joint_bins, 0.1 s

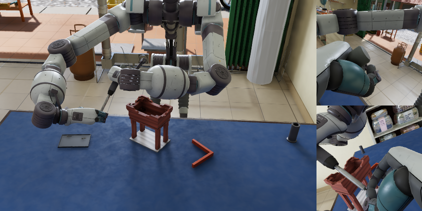R joints 100 44 -77 57 146 -100 -40, 722 -271 977, -75 34 -56, 33 94 13, 0, tips 25 50 133, 28 65 134, 9 54 86. L joints 95 6 -62 77 125 -99 -24, 548 -185 1061, -69 18 -70, 39 91 -16, 0, tips 48 -80 126, 30 -52 81, 7 -50 81. Torso joints 436. Base. Camera 1868 71 1803, -83 -7 -55, -8 100 0

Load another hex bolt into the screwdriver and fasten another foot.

130 131 127 134 122 134 129 0 128 128 128 128 128 128 128 128 128 128 128 128 128 128 128 128 0 128 128 128 128 128 128 128 128 128 128 128 128 128
